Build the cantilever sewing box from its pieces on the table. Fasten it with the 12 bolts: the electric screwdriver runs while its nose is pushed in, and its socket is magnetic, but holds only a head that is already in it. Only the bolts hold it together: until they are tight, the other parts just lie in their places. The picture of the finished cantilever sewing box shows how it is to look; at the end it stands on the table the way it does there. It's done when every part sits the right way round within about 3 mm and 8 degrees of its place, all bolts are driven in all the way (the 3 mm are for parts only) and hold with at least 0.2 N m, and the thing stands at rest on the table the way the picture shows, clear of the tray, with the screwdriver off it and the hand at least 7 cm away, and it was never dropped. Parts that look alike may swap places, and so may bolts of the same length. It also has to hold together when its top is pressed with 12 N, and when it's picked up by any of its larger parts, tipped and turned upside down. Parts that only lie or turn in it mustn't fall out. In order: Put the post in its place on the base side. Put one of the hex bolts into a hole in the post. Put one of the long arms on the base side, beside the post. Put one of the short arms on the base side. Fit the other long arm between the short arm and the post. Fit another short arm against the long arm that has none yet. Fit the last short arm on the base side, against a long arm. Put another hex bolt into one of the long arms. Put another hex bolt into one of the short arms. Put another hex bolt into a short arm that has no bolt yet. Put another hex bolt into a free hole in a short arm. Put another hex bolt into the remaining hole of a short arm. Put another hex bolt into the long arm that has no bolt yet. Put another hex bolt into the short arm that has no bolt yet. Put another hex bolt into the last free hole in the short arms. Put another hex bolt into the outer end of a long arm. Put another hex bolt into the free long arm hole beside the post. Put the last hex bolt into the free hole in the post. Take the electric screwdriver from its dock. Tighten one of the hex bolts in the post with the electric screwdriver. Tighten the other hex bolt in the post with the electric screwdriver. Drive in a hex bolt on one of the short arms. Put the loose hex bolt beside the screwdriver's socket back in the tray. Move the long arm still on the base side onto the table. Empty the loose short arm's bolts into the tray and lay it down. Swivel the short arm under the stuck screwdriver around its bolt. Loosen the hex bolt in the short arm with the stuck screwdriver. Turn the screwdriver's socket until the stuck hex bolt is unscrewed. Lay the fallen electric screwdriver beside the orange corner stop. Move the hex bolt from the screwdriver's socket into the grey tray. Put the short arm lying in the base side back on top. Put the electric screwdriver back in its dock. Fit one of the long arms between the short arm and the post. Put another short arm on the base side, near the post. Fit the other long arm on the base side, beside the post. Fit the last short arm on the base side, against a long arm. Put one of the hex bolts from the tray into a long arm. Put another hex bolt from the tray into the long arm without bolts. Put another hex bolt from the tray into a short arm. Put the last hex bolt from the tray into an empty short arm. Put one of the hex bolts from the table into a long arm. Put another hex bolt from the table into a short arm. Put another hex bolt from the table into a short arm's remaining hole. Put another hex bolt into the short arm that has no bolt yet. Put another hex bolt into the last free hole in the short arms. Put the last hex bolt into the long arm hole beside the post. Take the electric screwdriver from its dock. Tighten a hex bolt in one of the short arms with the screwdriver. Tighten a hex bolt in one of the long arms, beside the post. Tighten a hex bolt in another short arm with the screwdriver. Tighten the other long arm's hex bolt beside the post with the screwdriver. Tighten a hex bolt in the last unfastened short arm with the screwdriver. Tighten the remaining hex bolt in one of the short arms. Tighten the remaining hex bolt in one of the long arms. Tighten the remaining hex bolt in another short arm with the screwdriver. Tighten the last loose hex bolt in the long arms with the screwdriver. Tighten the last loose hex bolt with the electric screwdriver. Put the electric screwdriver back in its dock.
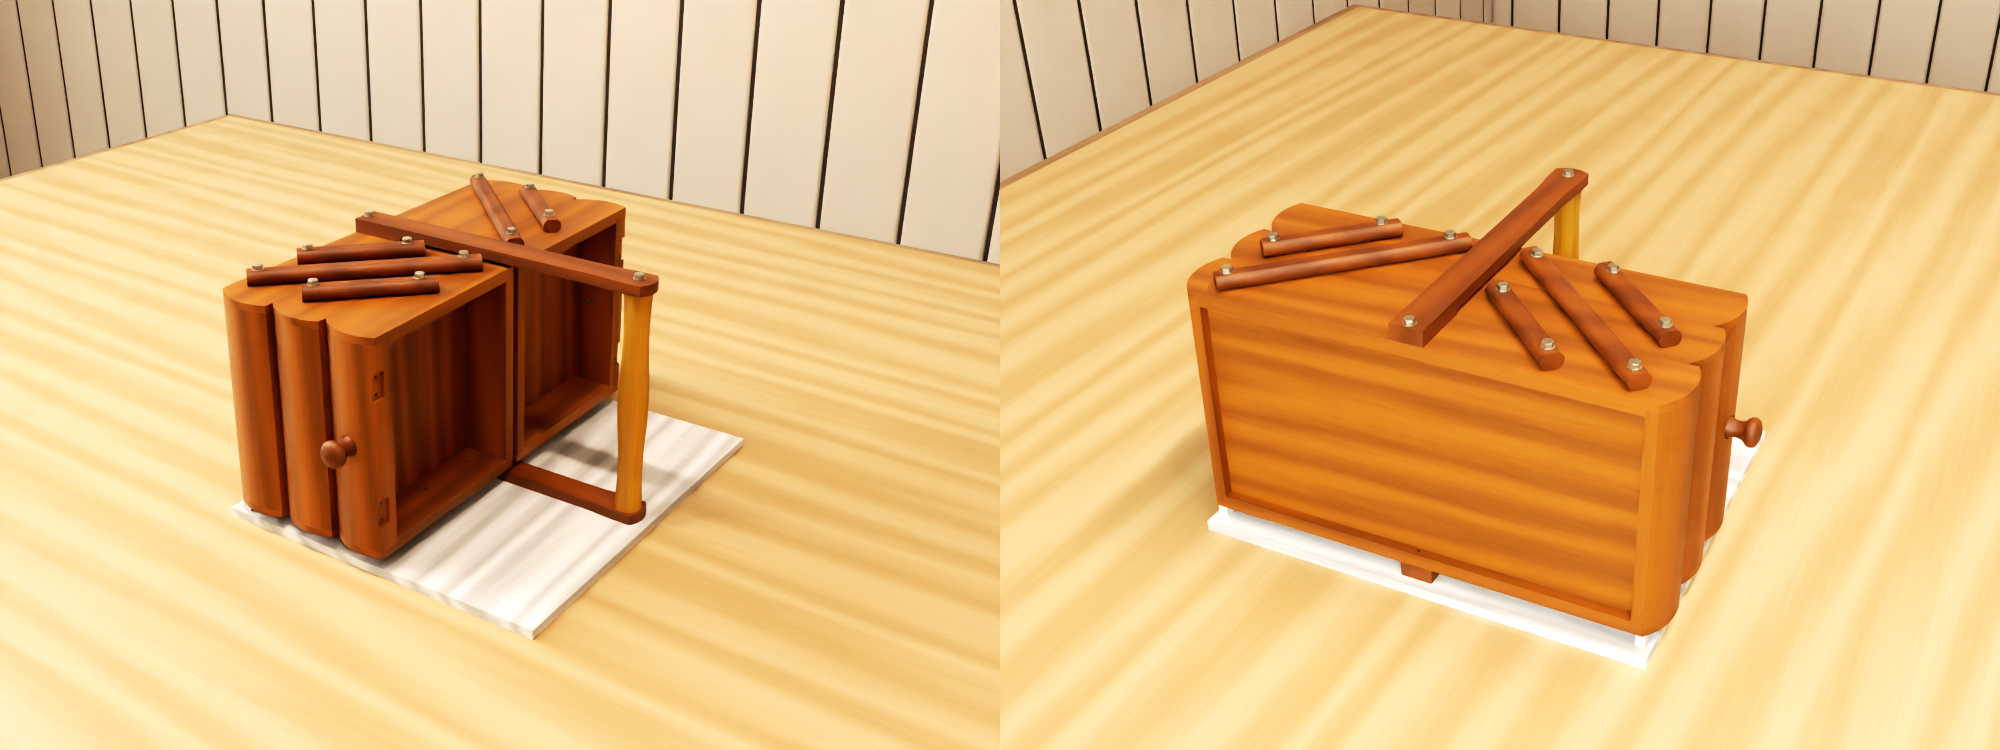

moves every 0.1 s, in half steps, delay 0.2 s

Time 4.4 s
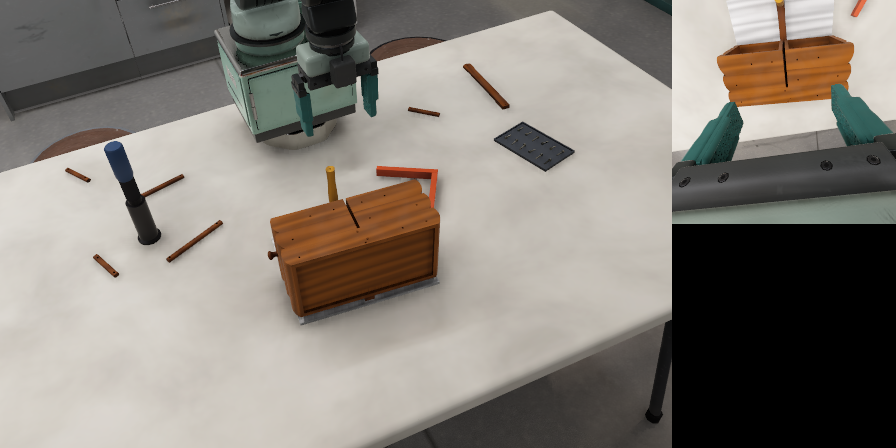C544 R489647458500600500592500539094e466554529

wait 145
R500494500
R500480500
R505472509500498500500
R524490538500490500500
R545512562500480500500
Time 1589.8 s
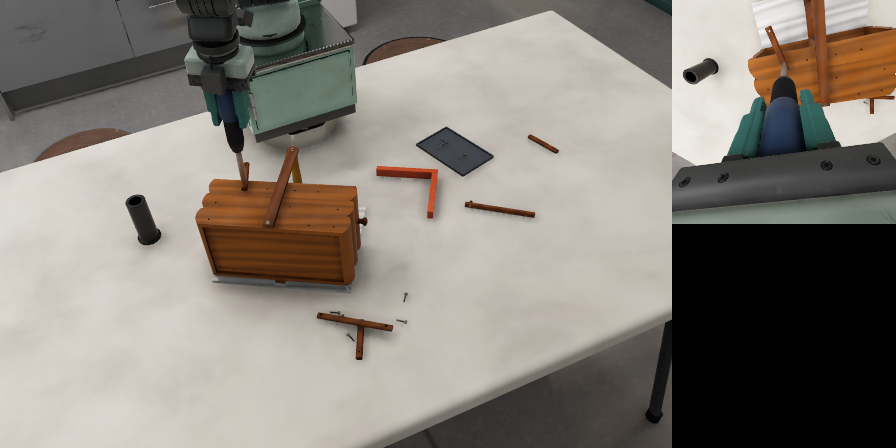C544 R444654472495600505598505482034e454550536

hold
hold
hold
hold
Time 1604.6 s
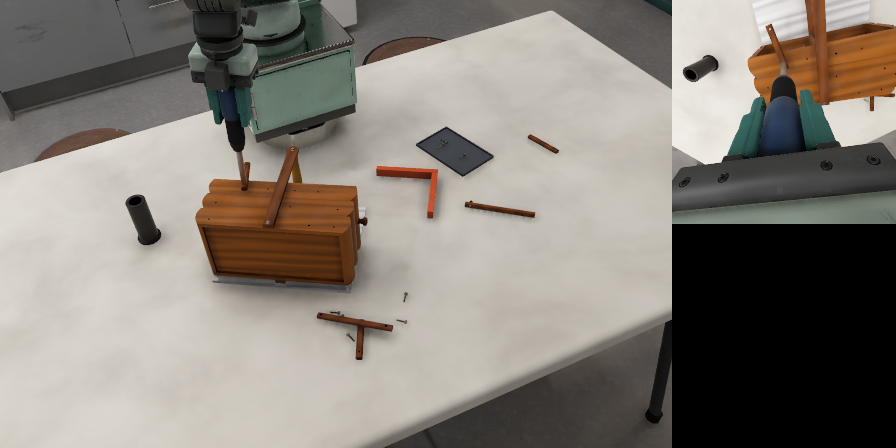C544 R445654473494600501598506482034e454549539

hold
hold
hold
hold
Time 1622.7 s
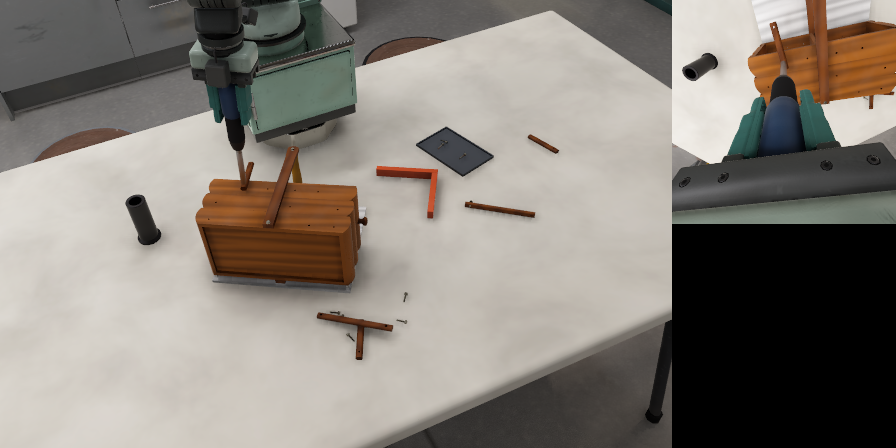C544 R445654474493600499598506482034e454548541

hold
hold
R500518503
hold
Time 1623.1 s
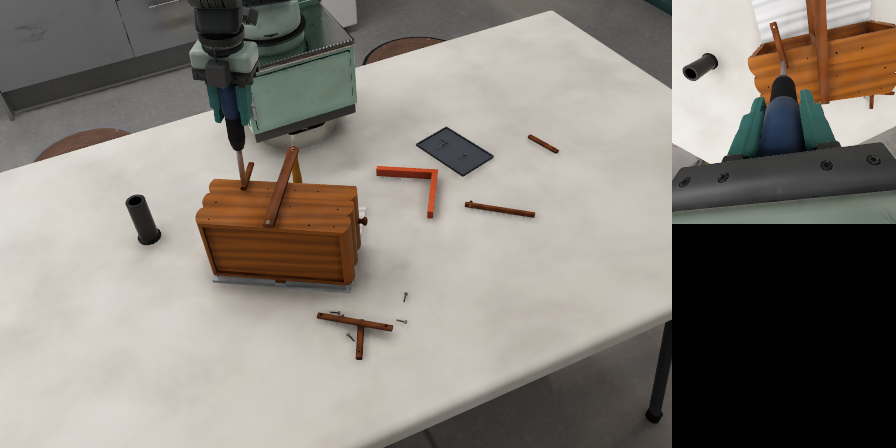C544 R445654474493600499598506482034e454548541

hold
hold
hold
hold
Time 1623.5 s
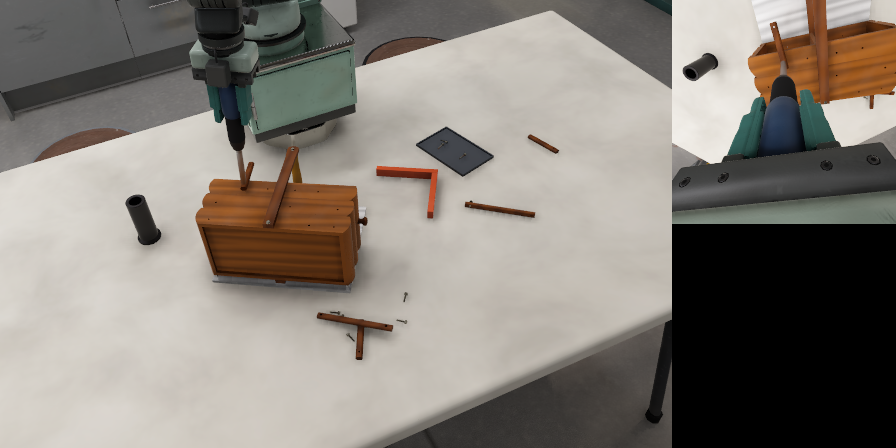C544 R445654474493600498598507482034e454548541

hold
hold
hold
hold
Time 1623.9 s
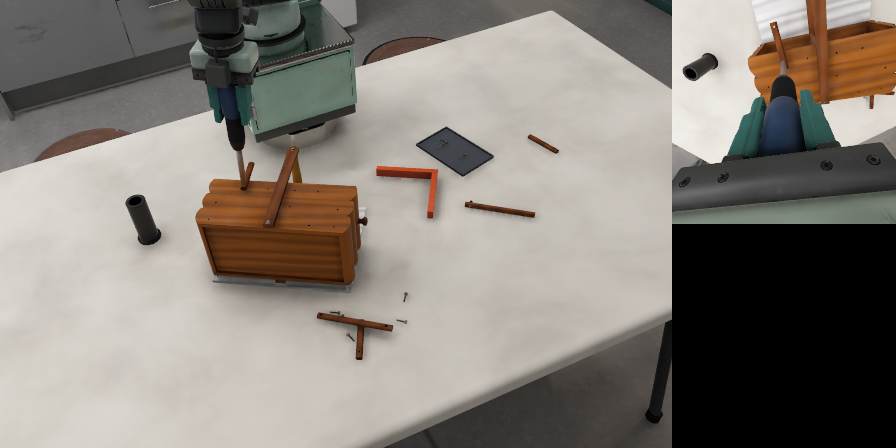C544 R445654474493600498598506482034e454548541

hold
hold
R500518503493500501500
hold
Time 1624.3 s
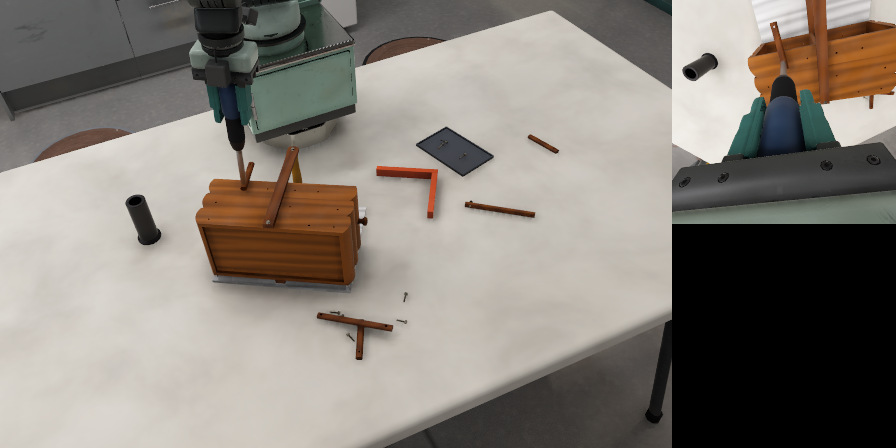C544 R445654474493600498598507482034e454548541

hold
hold
hold
hold
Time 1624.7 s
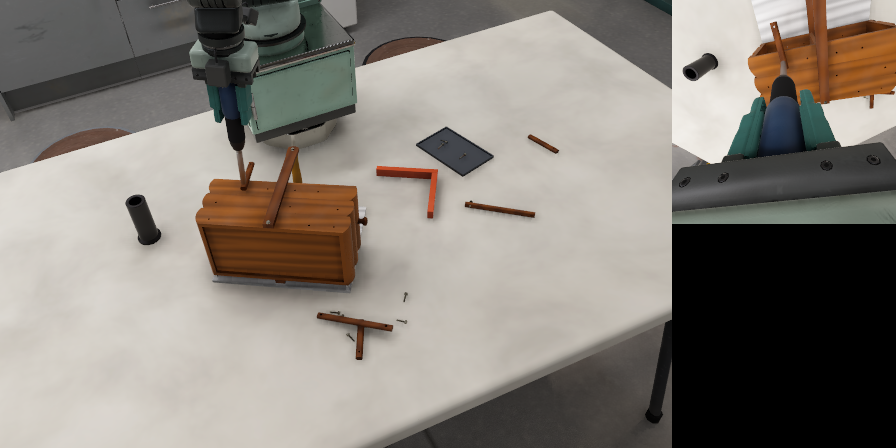C544 R445654474493600498598506482034e454548541

hold
hold
hold
hold
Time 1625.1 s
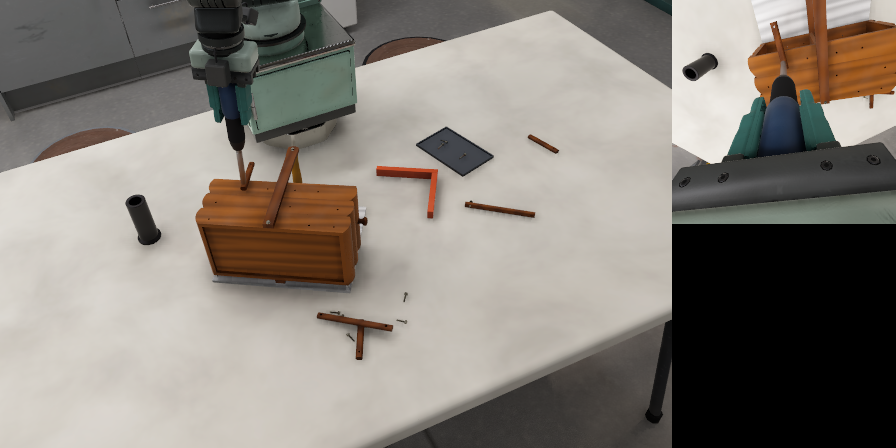C544 R445654474493600498598506482034e454548541

hold
hold
hold
hold
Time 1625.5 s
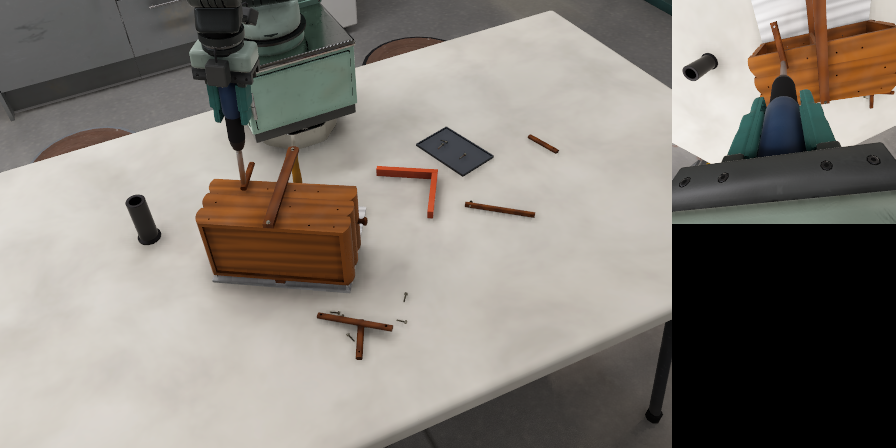C544 R445654474493600498598507482034e454548541

hold
hold
hold
hold
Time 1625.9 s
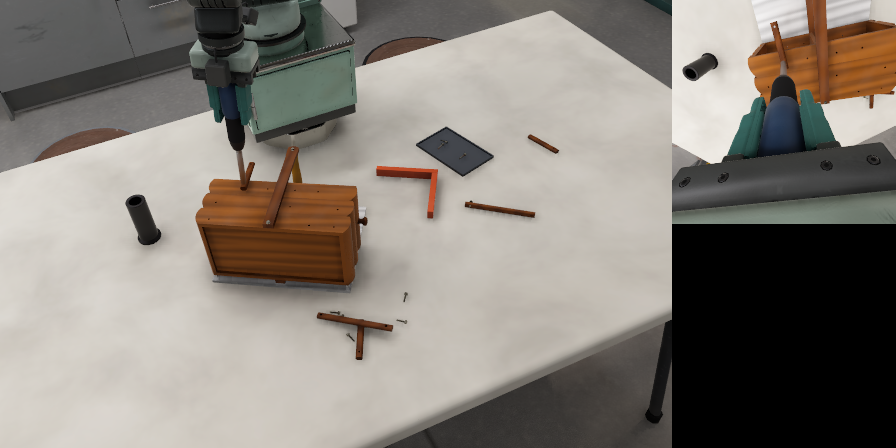C544 R445654474493600498598506482034e454548541

hold
hold
R500518503
hold
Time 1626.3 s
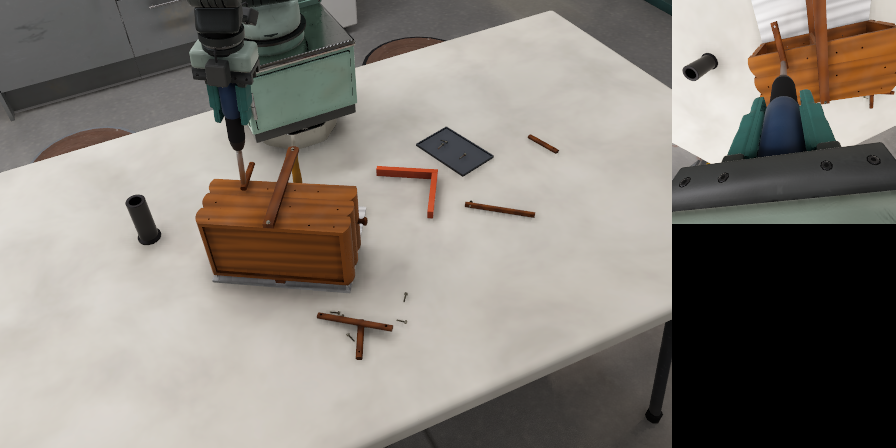C544 R445654474493600498598506482034e454548541

hold
hold
hold
hold
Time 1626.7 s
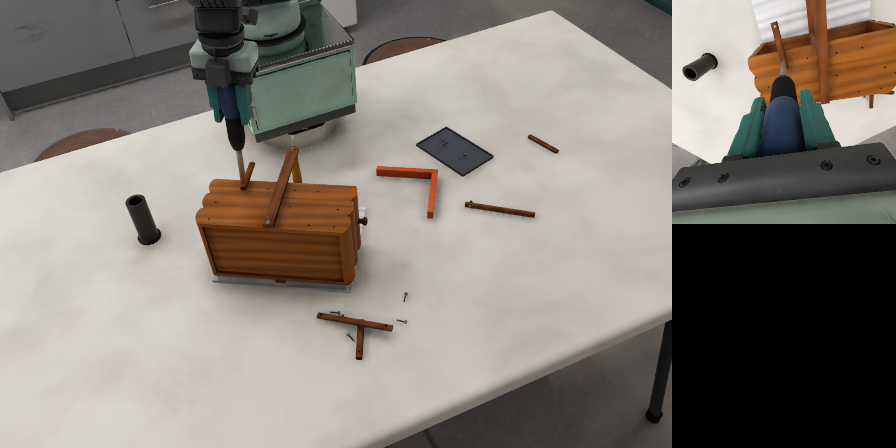C544 R445654474493600498598506482034e454548541

hold
hold
hold
hold
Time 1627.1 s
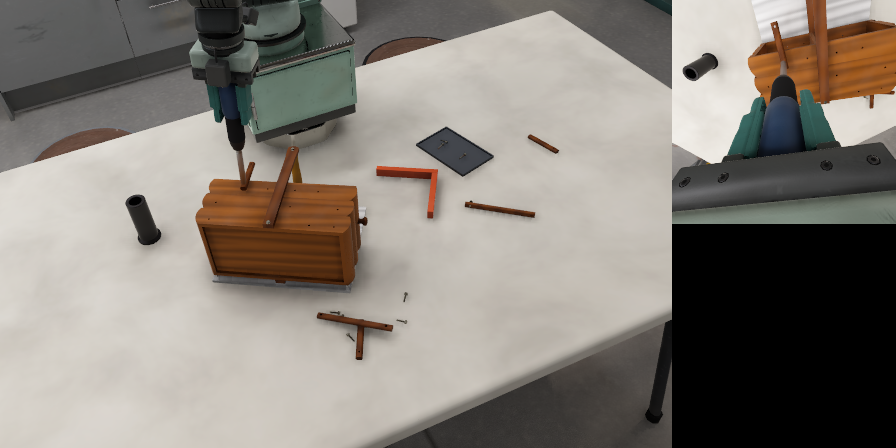C544 R445654474493600498598506482034e454548541

hold
hold
R500518503493500498500
hold
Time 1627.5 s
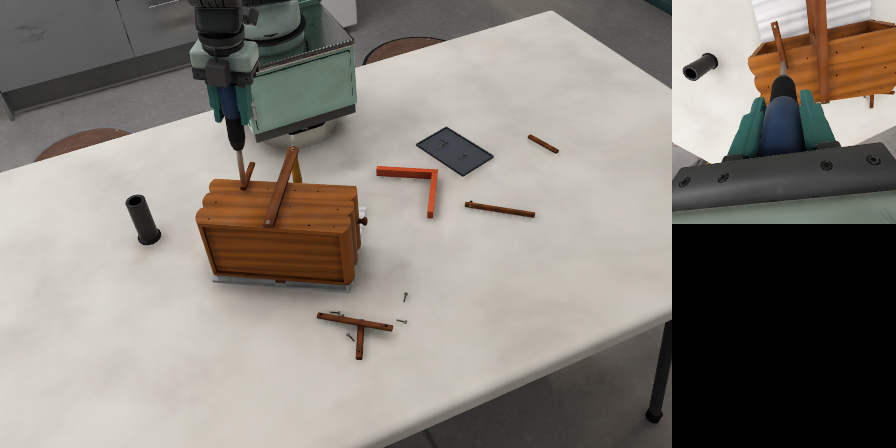C544 R445654474493600498598506482034e454548541

hold
hold
hold
hold
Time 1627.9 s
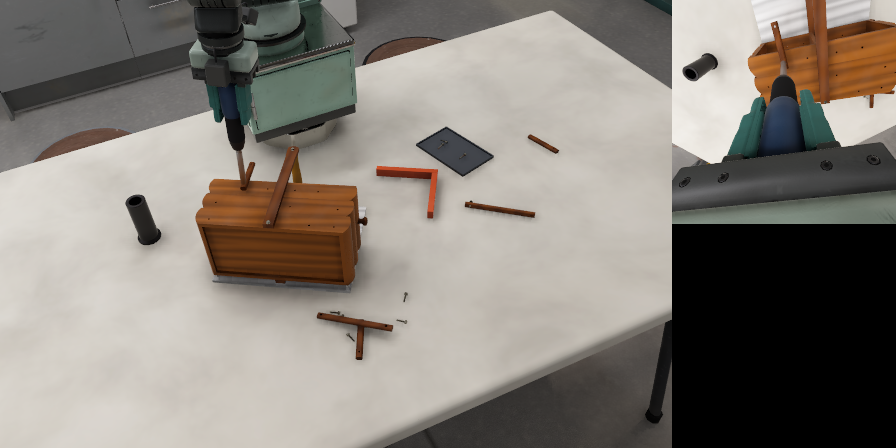C544 R445654474493600498598506482034e454548541

hold
hold
hold
R500518503
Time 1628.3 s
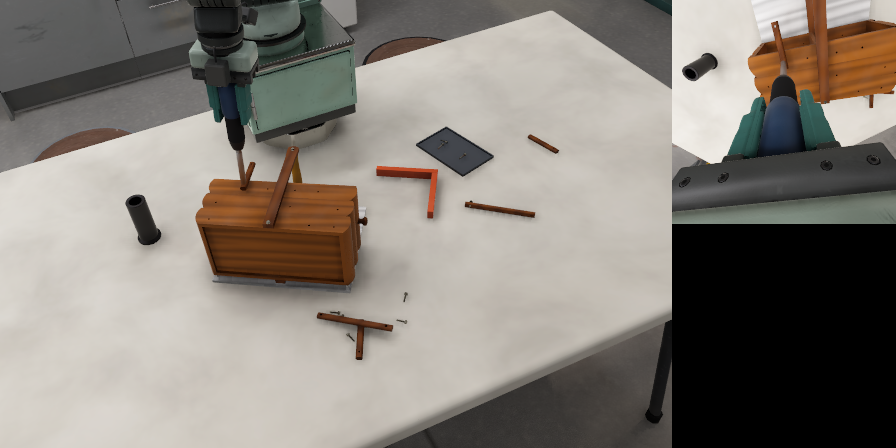C544 R445654474493600498598506482034e454548541

hold
hold
hold
hold
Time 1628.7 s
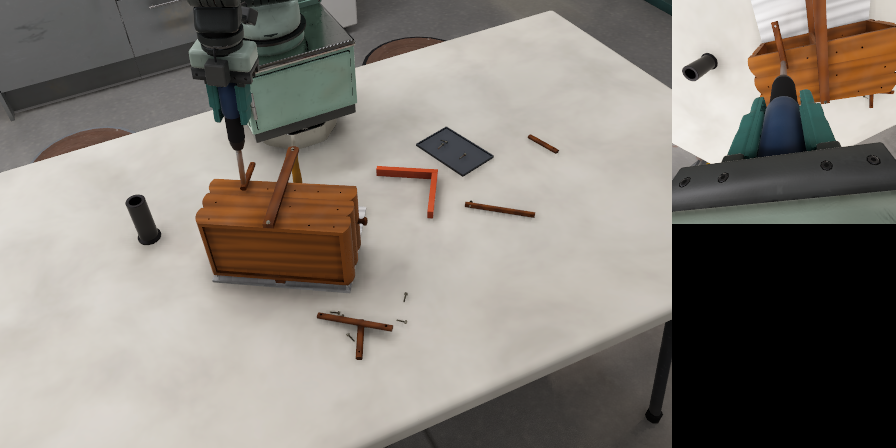C544 R445654474494600498598506482034e454548541

hold
hold
R501518504
hold
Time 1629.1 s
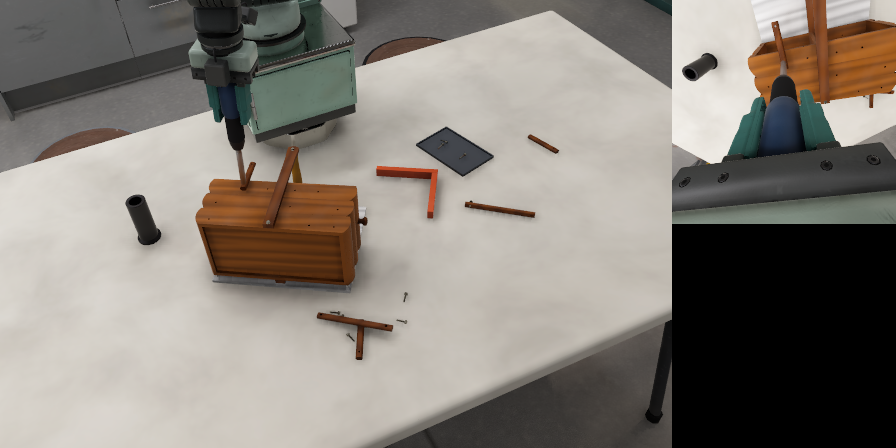C544 R445654474493600498598506482034e454548541

hold
hold
hold
hold
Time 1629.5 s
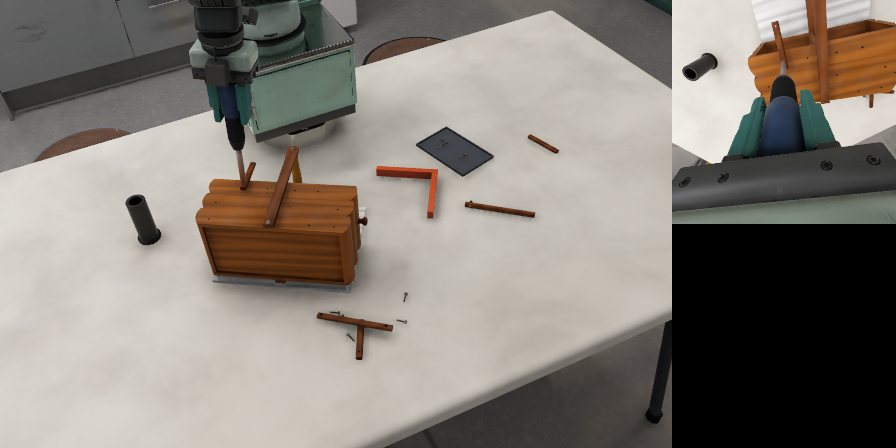C544 R445654474493600497598506482034e454548542

hold
hold
hold
R500518503493500498500
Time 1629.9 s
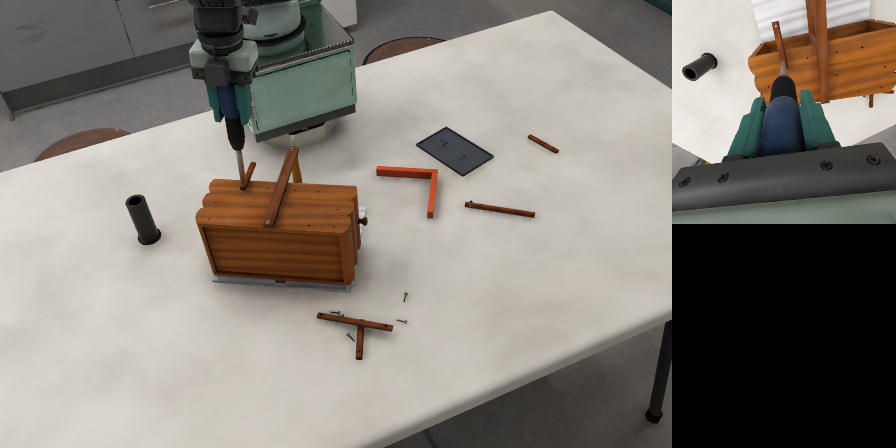C544 R445654474493600497598506482034e454548542

hold
hold
hold
hold
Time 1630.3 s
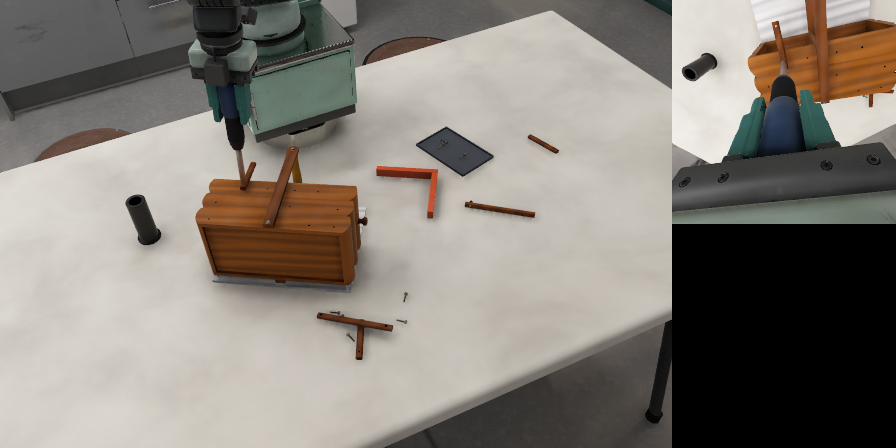C544 R445654474494600497598506482034e454548542

hold
hold
hold
hold
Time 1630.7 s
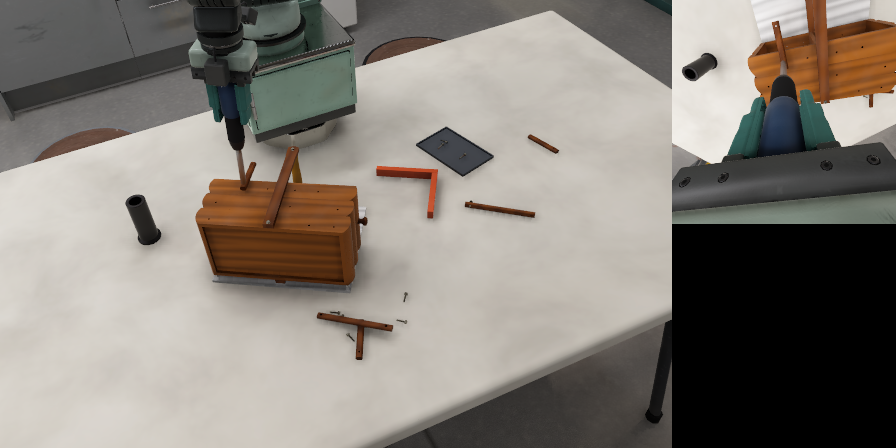C544 R445654474494600497598506482034e454548542

hold
hold
hold
hold
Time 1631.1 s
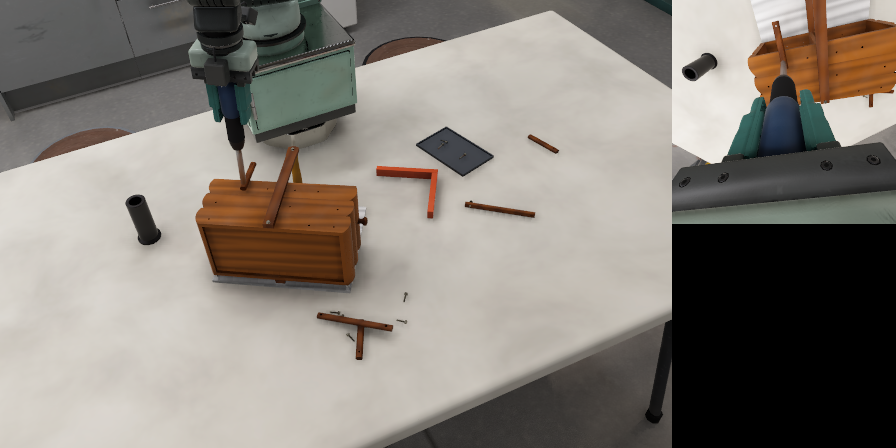C544 R445654474494600497598506482034e454548542

hold
hold
hold
hold
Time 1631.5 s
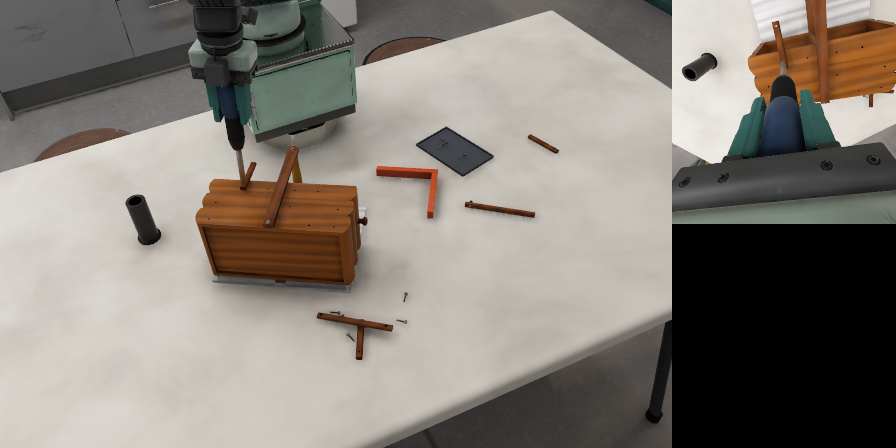C544 R445654474494600497598506482034e454548542

hold
hold
hold
hold
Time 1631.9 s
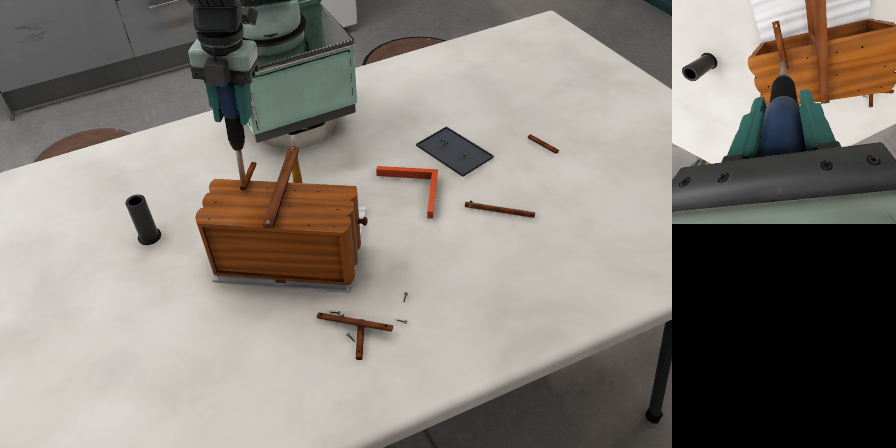C544 R445654474494600497598506482034e454548542

hold
R501518504
hold
hold
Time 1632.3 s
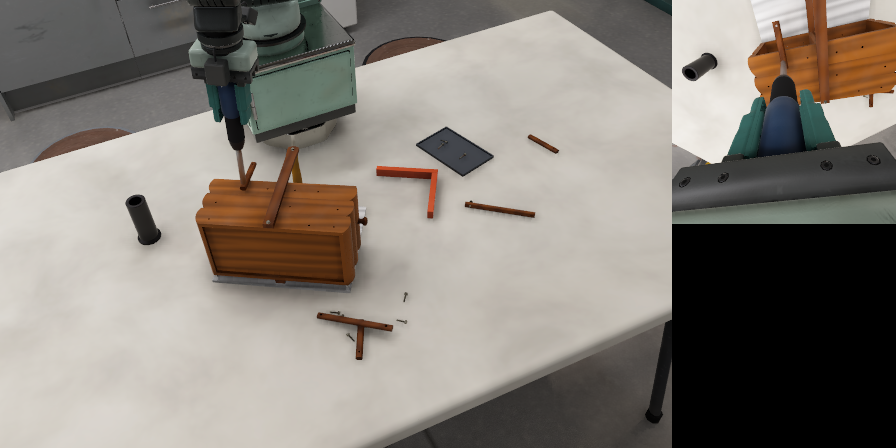C544 R445654474494600497598506482034e454548542

hold
hold
R503518503
hold
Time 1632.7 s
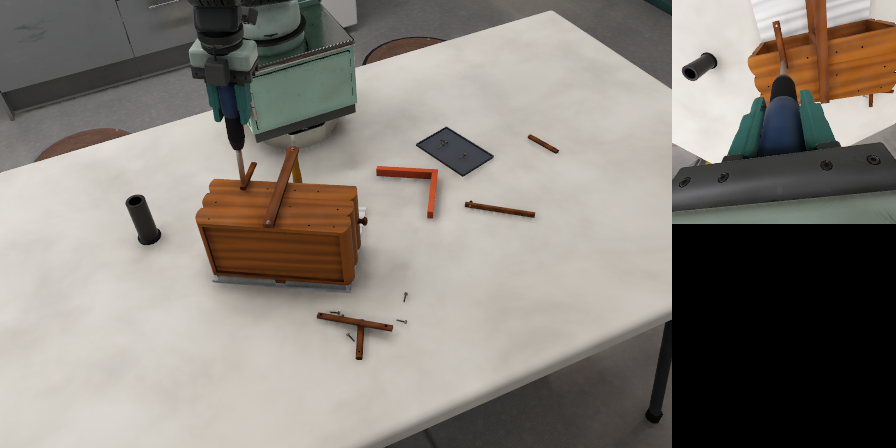C544 R445654474494600497598506482034e454547542

hold
hold
hold
hold
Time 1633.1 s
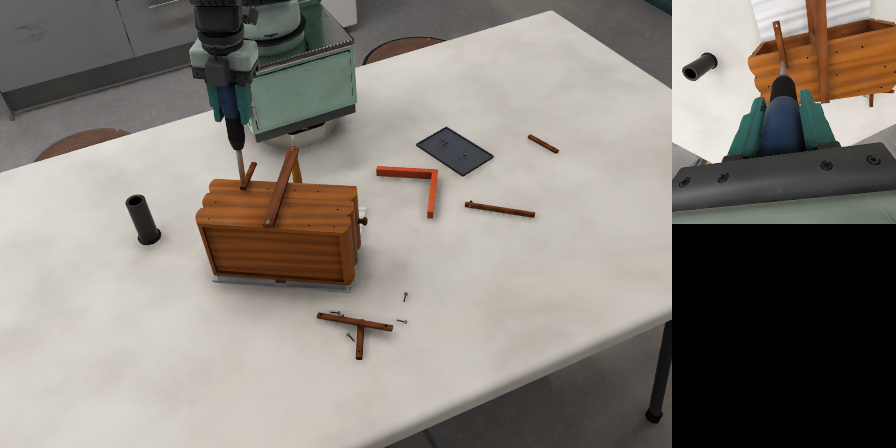C544 R445654474493600497598506482034e454547542

hold
hold
hold
hold
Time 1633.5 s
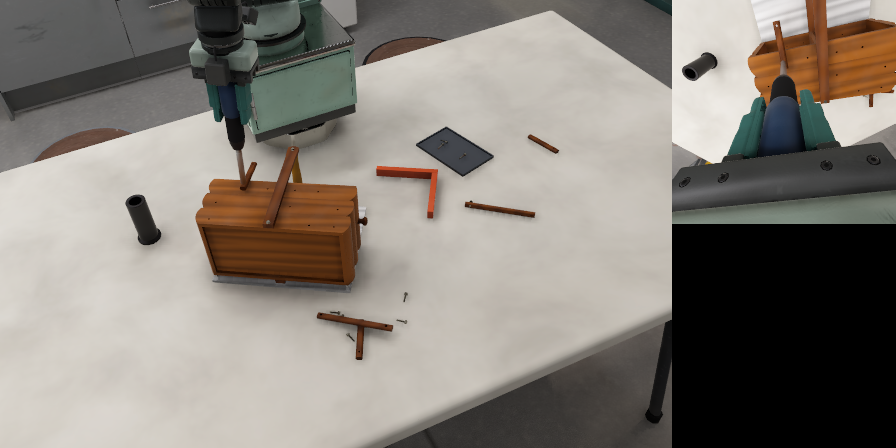C544 R445654474493600497598506482034e454547542

hold
hold
hold
hold
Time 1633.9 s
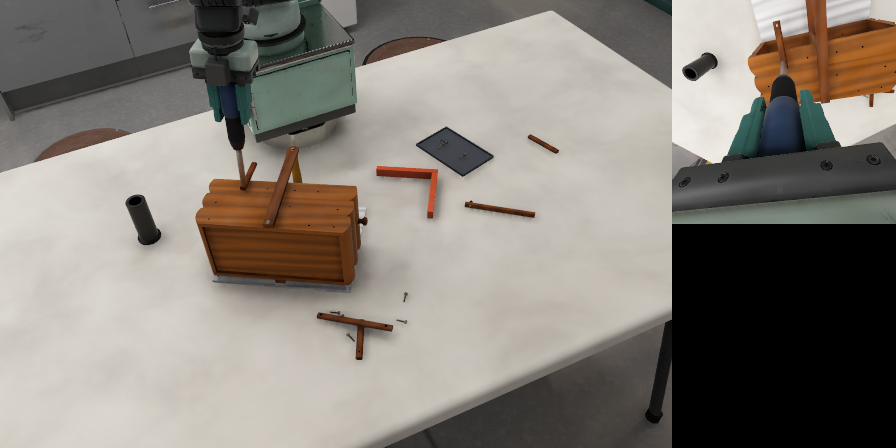C544 R445654474493600497598506482034e454547542

hold
hold
hold
hold
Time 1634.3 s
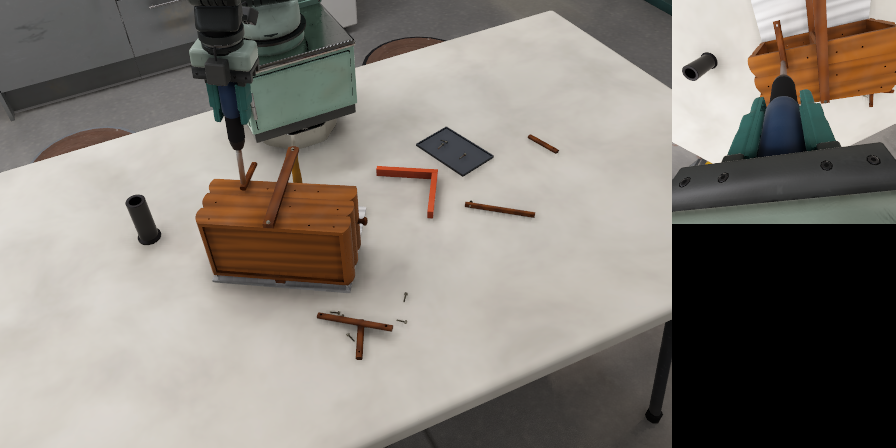C544 R445654474493600497598506482034e454547542

hold
hold
hold
hold
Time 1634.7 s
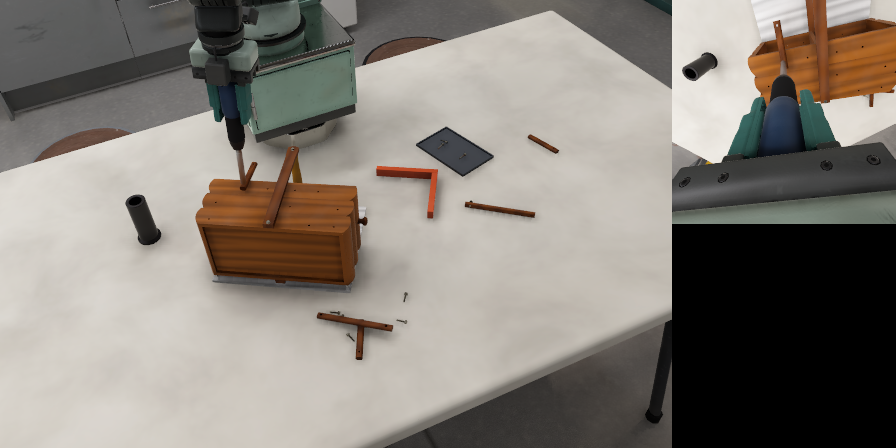C544 R445654474493600497598506482034e454547542

hold
hold
R501518504
hold
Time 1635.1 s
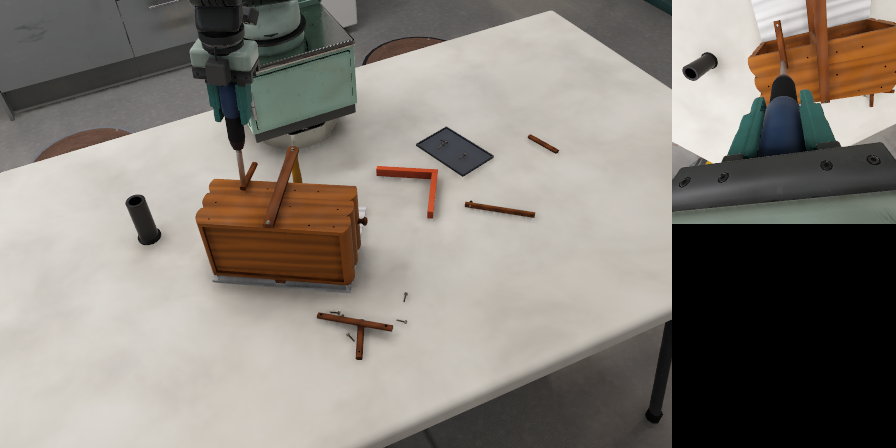C544 R445654474493600497598506482034e454547542

hold
hold
hold
hold
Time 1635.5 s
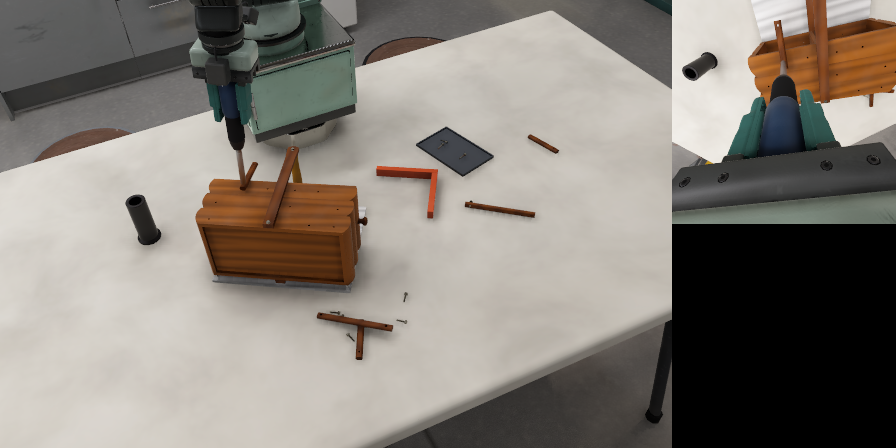C544 R445654474493600497598506482034e454547542

hold
hold
hold
hold
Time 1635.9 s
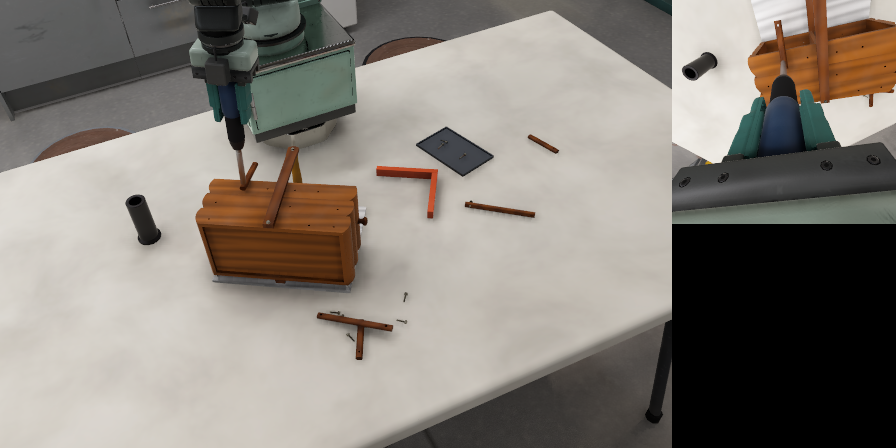C544 R445654474493600497598506482034e454547542

hold
hold
hold
hold
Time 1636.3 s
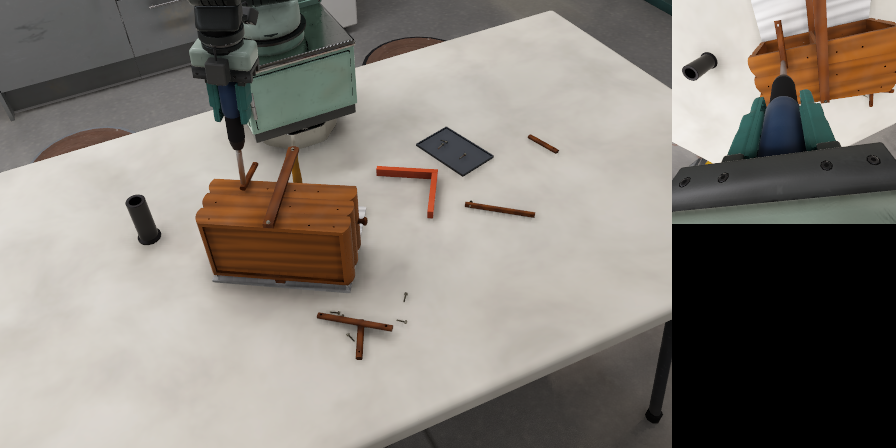C544 R445654474493600497598506482034e454547542

hold
hold
R501518504494498497500
hold
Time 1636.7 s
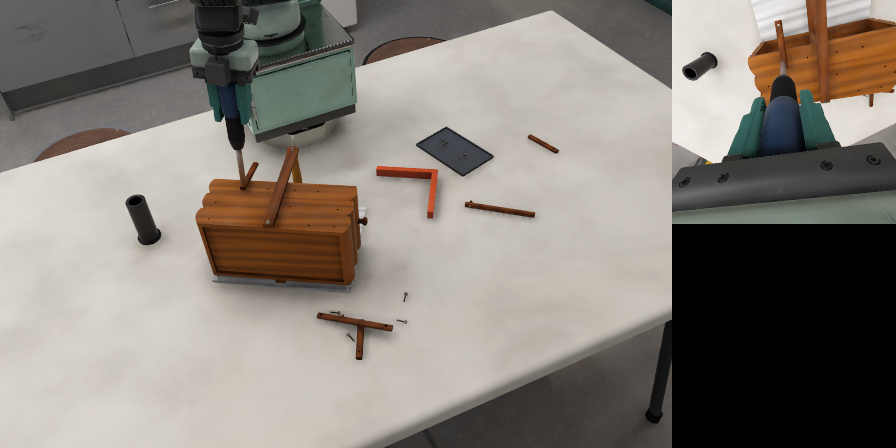C544 R445654474493600497598506482034e454547542

hold
R501518504494500497500
hold
hold
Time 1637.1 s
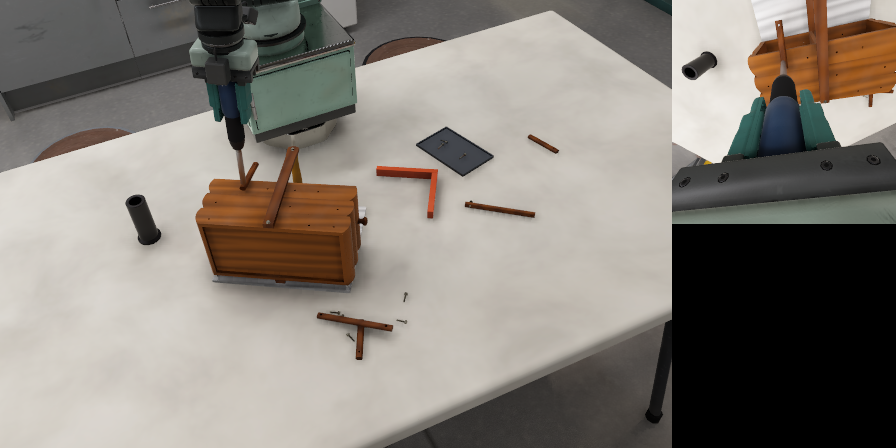C544 R445654474493600496598506482034e454547542

hold
hold
hold
hold
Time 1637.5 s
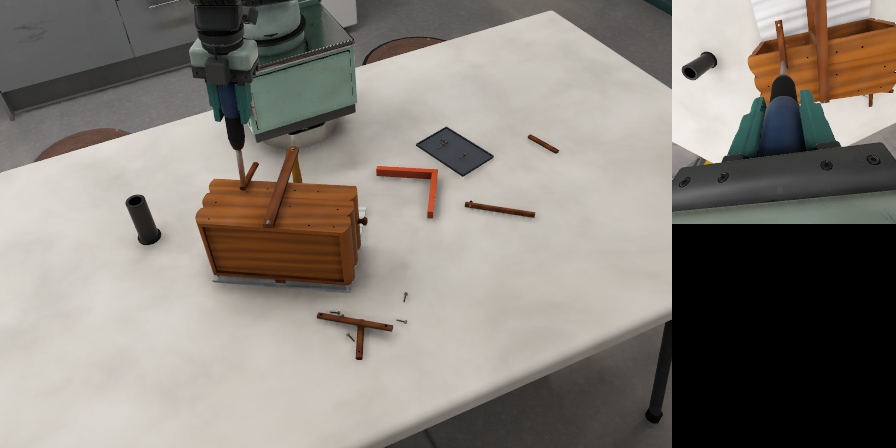C544 R445654474493600496598506482034e454547543

hold
hold
R503518503494500497500
hold
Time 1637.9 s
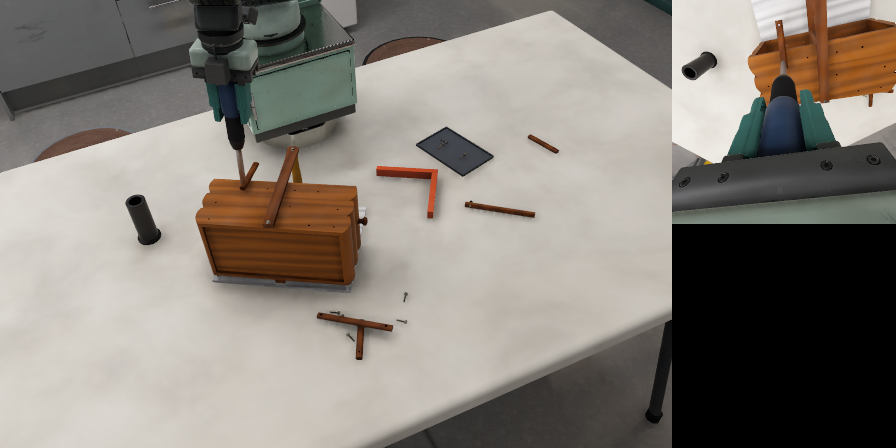C544 R445654474493600496598506482034e453547543

hold
hold
hold
hold
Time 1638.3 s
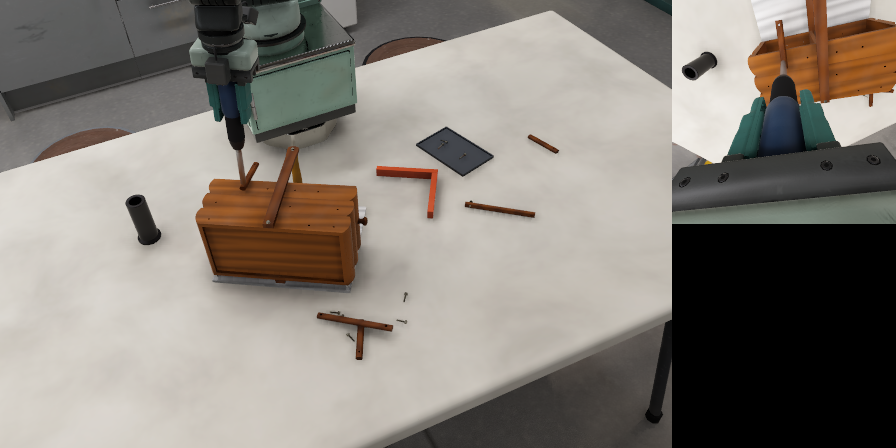C544 R445654474493600496598506482034e454547543

hold
hold
hold
hold
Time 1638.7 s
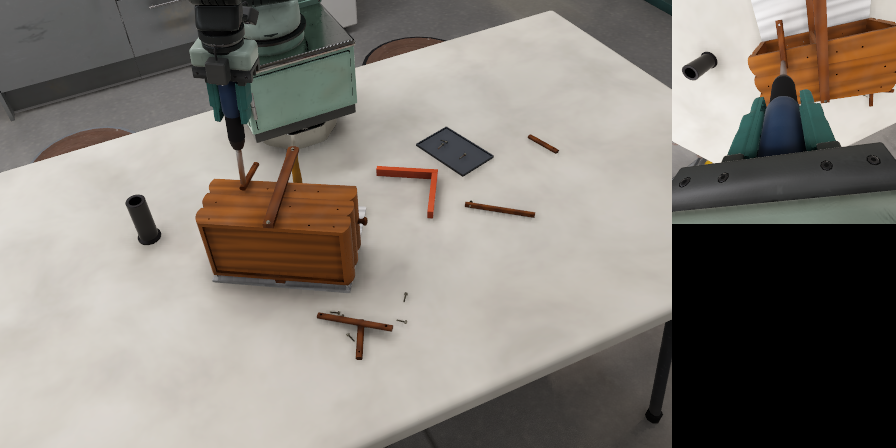C544 R445654474493600496598506482034e454547543

hold
hold
hold
hold
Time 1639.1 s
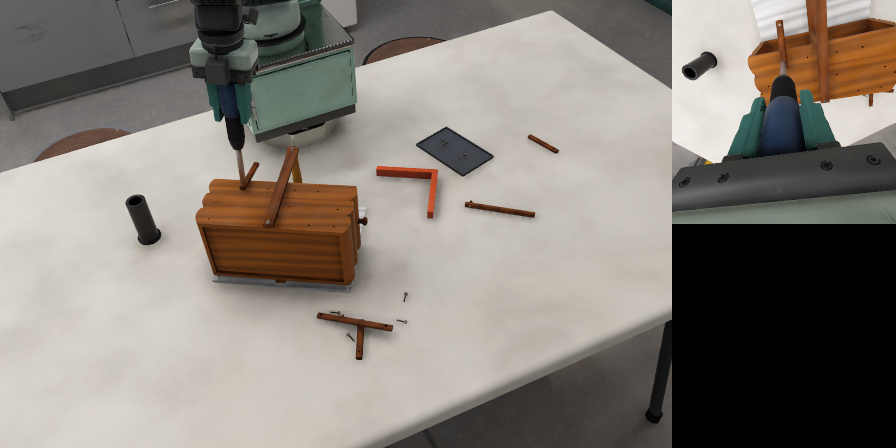C544 R445654474493600496598506482034e454547543

hold
hold
R500518503
hold
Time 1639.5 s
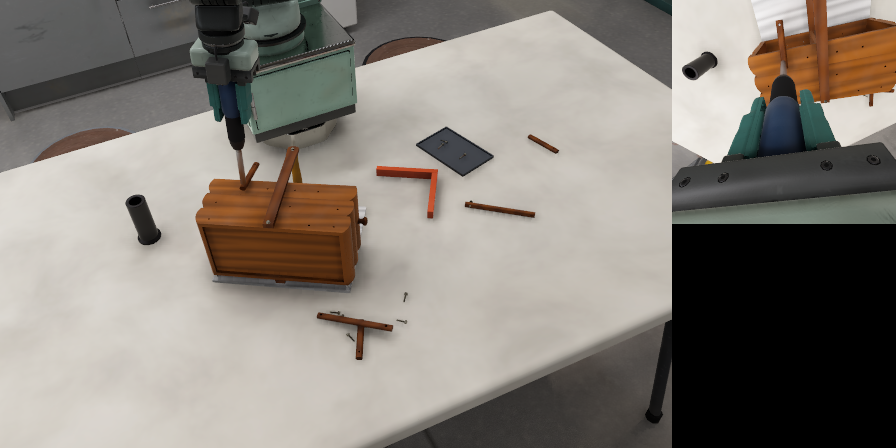C544 R445654474493600496598506482034e454547543

hold
hold
hold
hold
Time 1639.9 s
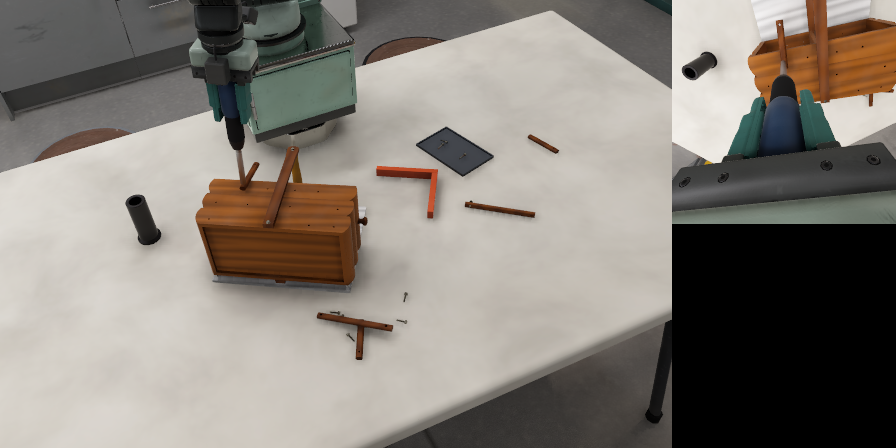C544 R445654474493600496598506482034e454547543

hold
hold
hold
hold
